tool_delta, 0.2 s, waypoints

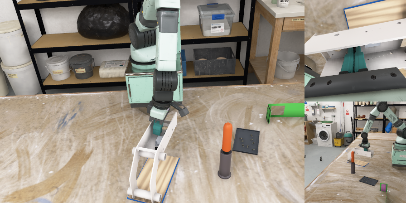R -33 677 862, -18 98 7, -34 1 -94, 6. Camera 1579, -4 54 84, 100 8 0

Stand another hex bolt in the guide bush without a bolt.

R500500500500500500494
